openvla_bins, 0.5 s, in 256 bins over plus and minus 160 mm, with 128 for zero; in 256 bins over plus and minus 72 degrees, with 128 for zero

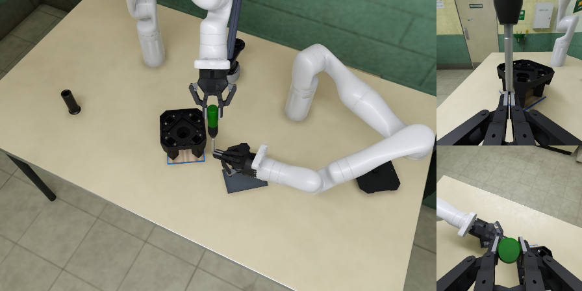R -16 -99 1071, -1 90 44, -100 -3 2, 31. L 5 31 1255, -89 -26 38, 43 -76 48, 2. Camera 1987, 1 -52 -85

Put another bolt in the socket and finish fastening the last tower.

128 128 128 128 128 128 0 128 128 128 128 129 128 49
